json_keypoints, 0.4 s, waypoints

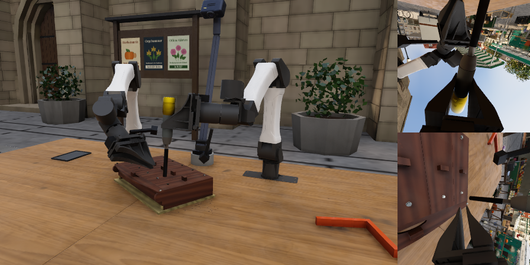R 423 2 116, 25 75 -62, 12 61 78, 12. L 431 58 236, 37 -92 7, 92 38 7, 29. Camera 1119 433 368, -91 -37 -19, -38 93 1
{"right": {"points": [393.2, -87.6, 189.6, 420.8, -7.6, 103.1, 424.7, 11.8, 128.1]}, "left": {"points": [386.4, 169.4, 227.2, 453.9, 67.7, 237.6, 408.7, 49.2, 234.2]}}

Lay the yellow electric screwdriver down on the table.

{"right": {"points": [393.2, -87.6, 189.5, 420.7, -7.6, 102.8, 424.5, 11.8, 127.9]}, "left": {"points": [387.1, 169.3, 229.4, 452.4, 66.9, 241.3, 411.5, 50.0, 237.6]}}
